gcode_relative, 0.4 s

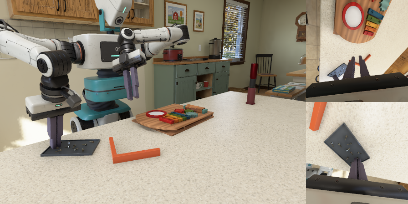R 410 -411 19, -34 -3 -94, 9 -100 0, 2. L 446 -138 131, 49 -26 -83, 82 46 34, 16. Base. Camera 1026 -543 283, -73 63 -25, 66 75 -2

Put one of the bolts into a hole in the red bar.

T1 G91 G1 X2.5 Y4.7 Z32.2 A2.5 B-0.1 C2.5 S2.8
